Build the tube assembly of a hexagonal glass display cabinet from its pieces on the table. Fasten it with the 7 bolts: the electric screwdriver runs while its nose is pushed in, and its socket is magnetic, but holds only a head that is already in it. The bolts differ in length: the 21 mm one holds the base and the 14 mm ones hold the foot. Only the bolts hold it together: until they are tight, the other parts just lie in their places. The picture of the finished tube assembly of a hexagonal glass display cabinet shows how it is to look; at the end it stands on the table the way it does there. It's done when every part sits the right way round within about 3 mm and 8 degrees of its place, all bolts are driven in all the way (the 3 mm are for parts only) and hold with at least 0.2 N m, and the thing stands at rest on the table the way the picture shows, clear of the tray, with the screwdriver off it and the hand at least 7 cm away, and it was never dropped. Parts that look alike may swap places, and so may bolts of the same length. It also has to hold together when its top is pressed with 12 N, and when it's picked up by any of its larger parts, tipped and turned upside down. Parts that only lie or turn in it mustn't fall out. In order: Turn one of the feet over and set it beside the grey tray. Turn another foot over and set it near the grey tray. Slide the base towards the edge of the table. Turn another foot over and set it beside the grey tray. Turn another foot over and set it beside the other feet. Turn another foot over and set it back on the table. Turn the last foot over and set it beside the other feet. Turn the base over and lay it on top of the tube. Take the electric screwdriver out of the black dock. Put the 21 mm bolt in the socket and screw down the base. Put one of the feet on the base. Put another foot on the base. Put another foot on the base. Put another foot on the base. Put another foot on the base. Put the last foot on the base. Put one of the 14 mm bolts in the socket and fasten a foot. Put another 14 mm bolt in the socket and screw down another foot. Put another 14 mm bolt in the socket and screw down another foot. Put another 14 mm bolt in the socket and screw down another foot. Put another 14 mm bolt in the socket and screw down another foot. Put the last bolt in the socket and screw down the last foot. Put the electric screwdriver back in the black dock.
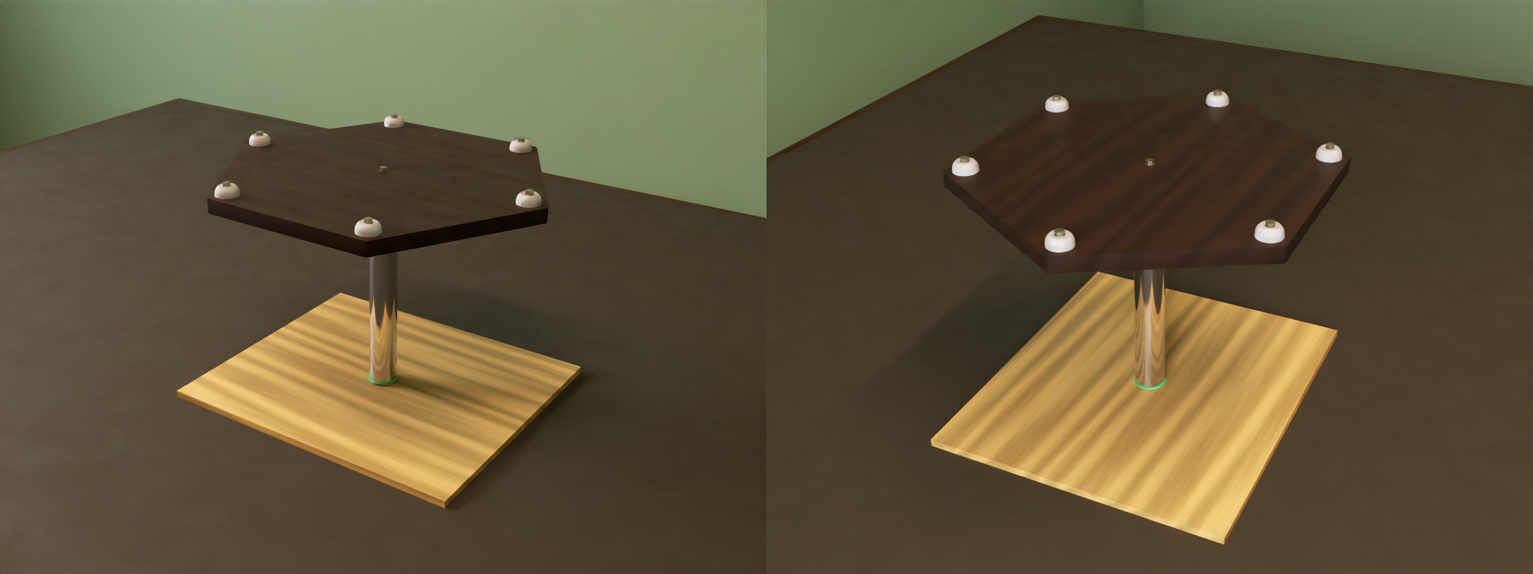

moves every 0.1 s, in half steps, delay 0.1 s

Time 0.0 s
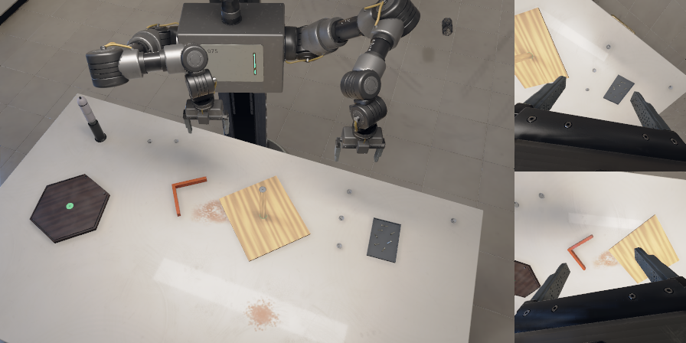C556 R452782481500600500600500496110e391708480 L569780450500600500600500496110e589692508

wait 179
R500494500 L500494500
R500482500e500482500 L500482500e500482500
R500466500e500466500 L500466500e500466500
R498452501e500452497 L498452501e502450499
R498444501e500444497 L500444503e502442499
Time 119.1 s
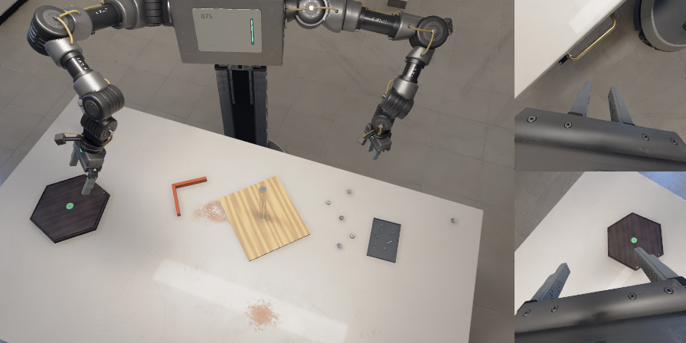C556 R359774431451582471449500586110e359685489 L600841498500600500468500595030e629732536

hold
hold
hold
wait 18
R497502500 L498496501500500500506
R491508502 L498488501
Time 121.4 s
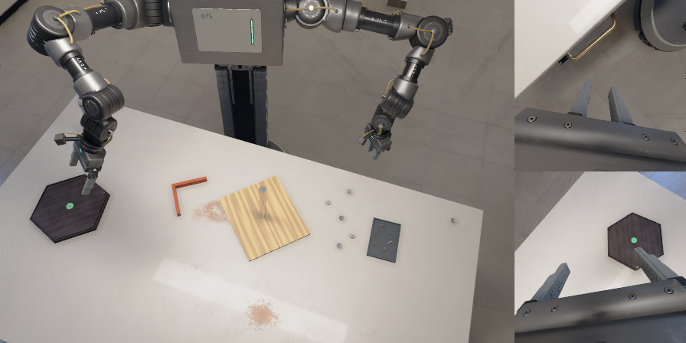C556 R358774431451582471449500586110e359685489 L600841499500600500468500595030e629732536

R481518502500502500500 L496474498498500501500
R463532502 L482460491497500505500
R446548503500504500500 L465448482495498509500
R433562506500504500500 L440440467493496516500
R428570509500506500500e450560515 L419438457490496523500
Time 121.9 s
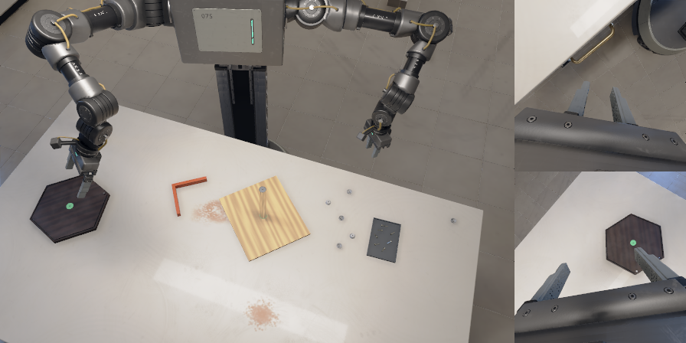C556 R352780431451582472450500587110e355689489 L597834497496600498467501594036e629728538

R427570508499506498500e442574521 L409438450489496527500
R424570508500506500500e442578524 L404440449489496527500
R419572508498504501500e447578527 L404442449489496527500
R418574507498504501500e454578529 L404442449487496528500
R421574507500506500500e461578529 L403446450487496528500
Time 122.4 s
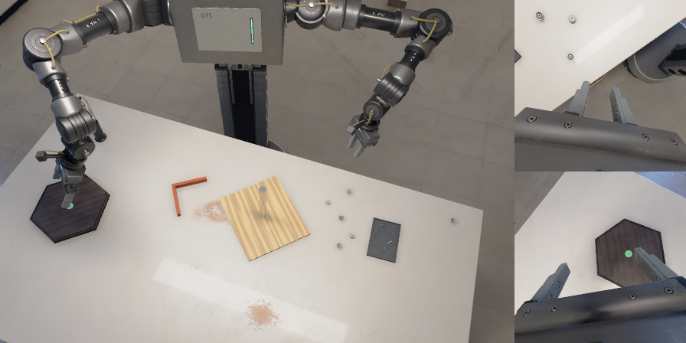C556 R333797433449582474454500589110e342707494 L575819485476596488463502593036e629727536

R424568505500506500500e469572525 L404442449487496528500
R423572506498506501500 L406442447488496530500
R421578507498504501500 L409442450488496530500
R423574506497504500500 L409438450488496530500
R425570506499504498500 L411440454489496527500
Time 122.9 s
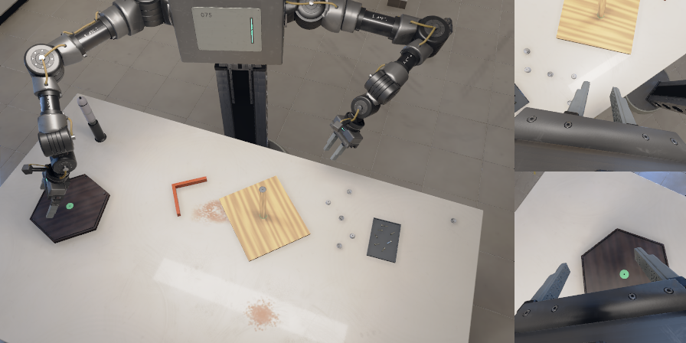C556 R313816435448582477459499591110e336724499 L551804472454586477459502591036e627730529

R425566506500506500500 L418444456490496526500
R427566505 L429452463490498523500
R434562504498504501500 L449466472493498516500
R441554507497504500500e511558501 L468478482496498511500
R460536504 L485488491
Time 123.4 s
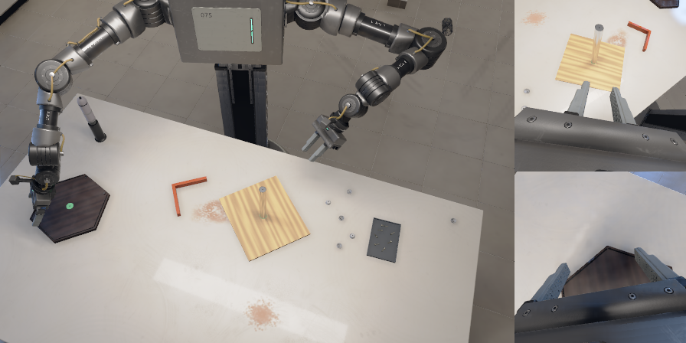C556 R296832436447582479463499593110e338737499 L533792463439573470457501590036e624734521

R474520503
R492506499
L501502502
R502500499
hold
